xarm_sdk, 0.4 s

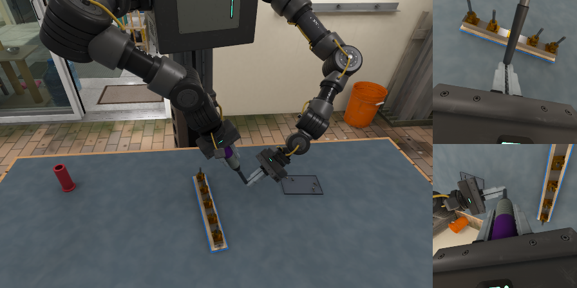R 481 -65 239, -1 44 -90, 4 -90 -44, 31. L 479 15 96, 0 -78 -62, -100 0 0, 3. Camera 1005 -327 777, -71 29 -64, 37 93 1
right.set_servo_cartesian([481.1, -65.5, 239.1, -154.1, -0.4, 2.3])
right.set_gripper_position(243)
left.set_servo_cartesian([479.0, 15.2, 95.6, 179.8, -51.7, -90.0])
left.set_gripper_position(20)

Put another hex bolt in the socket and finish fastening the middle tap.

right.set_servo_cartesian([481.0, -65.3, 239.4, -153.9, -0.6, 2.2])
right.set_gripper_position(3)
left.set_servo_cartesian([479.1, 15.0, 95.4, 179.9, -51.8, -90.1])
left.set_gripper_position(128)
